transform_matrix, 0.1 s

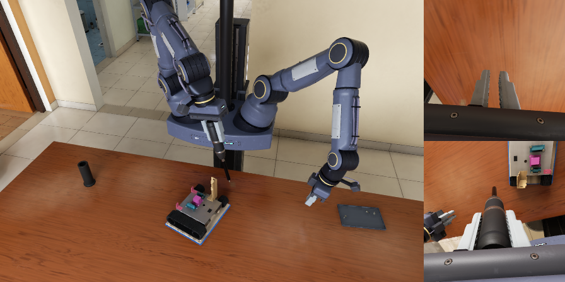R 430 69 346, 5 27 -96, -31 -91 -27, 32. L 375 394 77, -5 -26 -96, 98 -20 0, 12. Base. Camera 1143 244 915, -76 -20 -62, -24 97 -1
right matrix: 0.948 -0.315 0.051 0.430 -0.316 -0.910 0.270 0.069 -0.039 -0.272 -0.962 0.346; gripper: 0.032
left matrix: 0.196 0.979 -0.050 0.375 0.944 -0.203 -0.262 0.394 -0.266 0.004 -0.964 0.077; gripper: 0.012
base: 0.000 0.000 0.000

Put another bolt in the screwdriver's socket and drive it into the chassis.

right matrix: 0.976 -0.216 0.035 0.449 -0.219 -0.958 0.183 0.035 -0.006 -0.186 -0.983 0.345; gripper: 0.000
left matrix: 0.209 0.977 -0.035 0.361 0.958 -0.212 -0.194 0.449 -0.197 0.007 -0.980 0.068
